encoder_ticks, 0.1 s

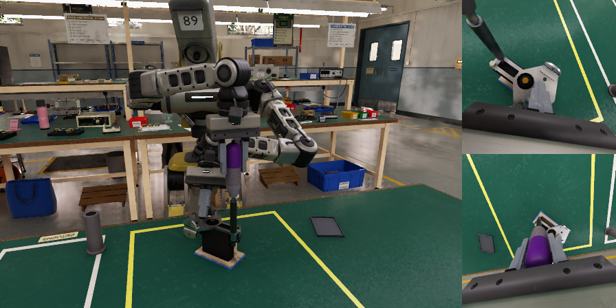R joints 100 -10 -89 41 -83 97 41, 529 59 1014, 0 0 -100, 17 -98 0, 36. L joints 56 19 -75 111 -153 88 65, 454 -13 865, 57 -17 -80, -28 -96 0, 0. Torso joints 380. Base. Camera 1174 -16 1234, -95 10 -28, 11 99 -1
3185,1936,1036,2514,1102,3148,2517,36,2687,2267,1192,3315,310,3048,2788,0,380,0,0,2048

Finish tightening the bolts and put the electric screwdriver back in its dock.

3195,1934,1041,2509,1106,3156,2515,26,2682,2267,1188,3305,314,3046,2787,0,380,0,0,2048
